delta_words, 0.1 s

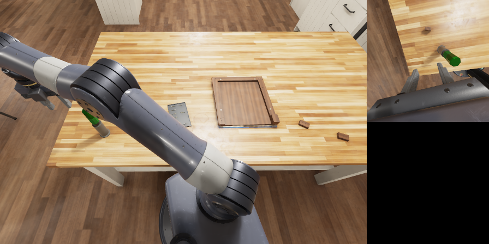R -447 497 369, 0 100 -1, 99 0 15, 50. Base. Camera 1480, 0 86 51, 100 0 0

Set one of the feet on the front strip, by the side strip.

R left 1 tipaway 0 B505521500
